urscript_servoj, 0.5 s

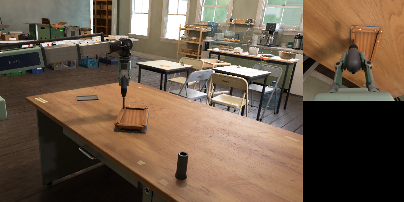R joints 12 97 148 148 0 -97 120, 781 -159 207, 0 -1 -100, 74 -67 0, 34. Torso joints 610. Base. Camera -147 -1303 578, 68 66 -31, 71 -70 6
servoj([0.2128, 1.6955, 0.148, 0.148, -0.0057, -1.6987, 2.0882])
rq_move(164)
set_torso([0.610])
set_base([0.000, 0.000, 0.0000])

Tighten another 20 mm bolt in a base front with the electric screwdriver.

servoj([0.2129, 1.6847, 0.148, 0.148, -0.0053, -1.6912, 2.0889])
rq_move(190)
